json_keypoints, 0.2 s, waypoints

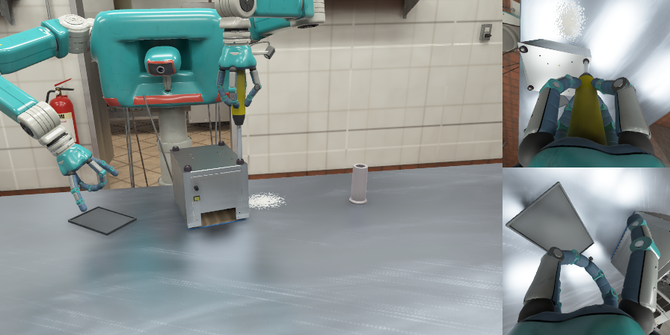R 465 -167 846, -1 51 -86, 42 78 46, 0, tips 0 -5 111, 75 0 122, 0 6 111, -76 0 122. L 526 186 1062, 0 0 -100, 38 92 0, 25, tips 0 19 122, 19 0 123, 0 -20 122, -19 0 123. Base. Camera 1456 86 1229, -93 13 -33, 14 99 -2
{"right": {"points": [466.3, -228.8, 949.1, 460.8, -175.1, 841.4, 469.2, -159.5, 850.6], "thumb": [0.0, -5.0, 110.8], "index": [75.1, 0.0, 121.7], "middle": [0.0, 5.9, 110.9], "ring": [-75.5, 0.0, 122.0]}, "left": {"points": [526.3, 185.6, 1181.7, 534.9, 206.4, 1061.7, 517.8, 164.7, 1061.7], "thumb": [0.0, 18.6, 122.3], "index": [18.8, 0.0, 122.9], "middle": [0.0, -19.9, 122.2], "ring": [-19.2, 0.0, 122.8]}, "base": [0.0, 0.0, 0.000]}

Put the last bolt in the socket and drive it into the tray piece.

{"right": {"points": [464.0, -231.3, 953.3, 456.8, -158.2, 857.9, 468.4, -145.9, 868.5], "thumb": [0.0, 2.8, 104.7], "index": [75.0, 0.0, 121.7], "middle": [0.0, -5.6, 102.1], "ring": [-75.5, 0.0, 121.4]}, "left": {"points": [526.9, 186.1, 1177.3, 532.2, 200.0, 1057.3, 520.6, 171.9, 1057.3], "thumb": [-1.0, -7.5, 105.4], "index": [-17.1, 3.0, 95.1], "middle": [-6.0, 16.0, 94.3], "ring": [19.9, 2.0, 92.2]}, "base": [0.4, 0.0, 0.000]}
